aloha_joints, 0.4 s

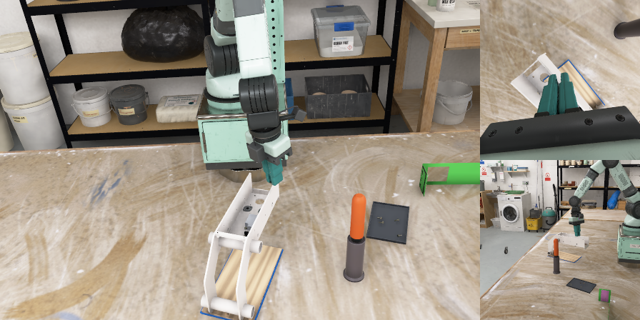R joints -20 28 -8 120 17 39 45, 374 85 973, -11 10 -99, 73 68 -1, 6. Camera 1247 88 1579, -84 -8 -54, -4 100 -8
[-0.340, 0.487, -0.139, 2.090, 0.305, 0.676, 0.790, 0.07]

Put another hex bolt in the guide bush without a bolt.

[-0.477, 0.456, -0.342, 2.134, 0.309, 0.612, 1.241, 0.00]
